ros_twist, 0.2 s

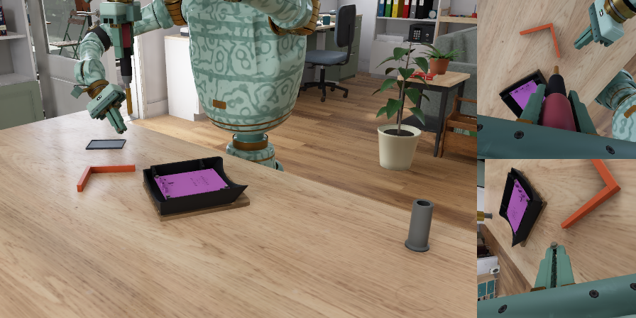R 471 -89 864, 7 75 -66, 43 -62 -65, 4. L 498 2 1093, 1 -1 -100, -94 -34 0, 34. Base. Camera 1222 1035 1284, -69 -62 -37, -66 75 0

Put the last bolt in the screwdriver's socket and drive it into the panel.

right_twist: {linear: {x: 0.023, y: 0.060, z: 0.025}, angular: {x: 0.32, y: -0.70, z: 0.51}}
right_gripper: {position: 0.000}
left_twist: {linear: {x: 0.000, y: 0.000, z: 0.000}, angular: {x: 0.00, y: 0.00, z: 0.00}}
left_gripper: {position: 0.024}
cmd_vel: {linear: {x: 0.000, y: 0.000}, angular: {z: 0.00}}
